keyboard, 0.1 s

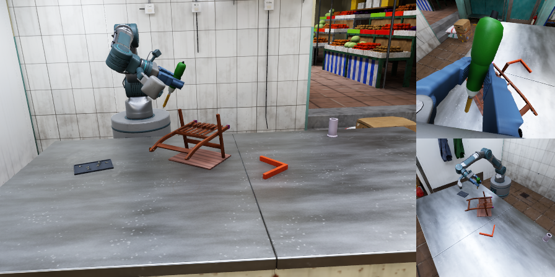R -117 215 1303, 81 46 37, 26 29 -92, 25. Base. Camera 534, -1 32 95, 100 3 0

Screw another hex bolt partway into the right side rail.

> d19 r5 w10 k1 q3 l3 x25
